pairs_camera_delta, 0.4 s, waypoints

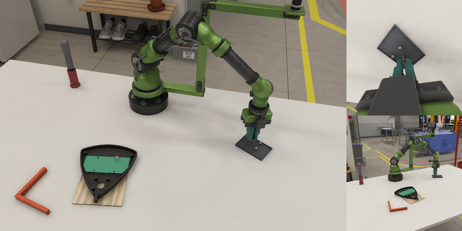R 294 75 1177, 0 75 67, -98 13 -14, 11. Camera 878, 0 -74 -67

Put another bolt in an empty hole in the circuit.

position x=-60 y=-19 z=-43 rotation rx=+4.3 ry=-12.3 rz=+1.8 grip=-6
